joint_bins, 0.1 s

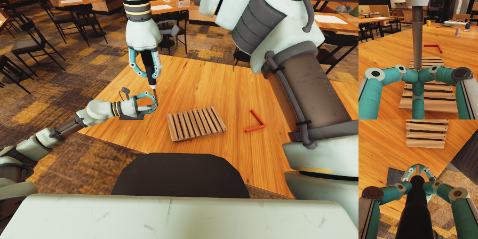R joints 111 -5 -82 69 -119 127 45, 471 109 356, 1 1 -100, -98 22 -1, 22, tips 0 -20 146, 14 8 146, -18 11 146. L joints 35 57 -50 114 -53 32 -142, 473 109 202, 31 -95 -10, -81 -32 50, 0, tips 0 7 133, 6 -5 133, -7 -4 133. Torso joints 332. Base. Camera 99 4 597, 58 1 -81, 2 -100 0

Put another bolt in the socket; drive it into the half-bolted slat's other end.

128 128 128 128 128 128 128 13 128 128 128 128 128 128 128 128 127 127 127 129 126 129 130 126 0 128 128 128 128 127 129 128 128 128 128 128 128 128
